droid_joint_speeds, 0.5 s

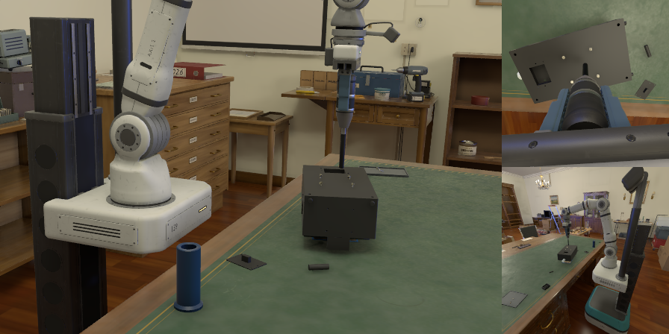R joints -2 11 95 0 75 -4, 538 16 293, 0 0 -100, 11 -99 0, 37. Torso joints 380. Base. Camera 793 -1250 461, -33 91 -24, 94 35 3

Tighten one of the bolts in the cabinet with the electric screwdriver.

[-0.17, 0.11, -0.08, 0.00, -0.04, 0.12, 1.00, 0.000, 0.000, 0.000, 0.000]
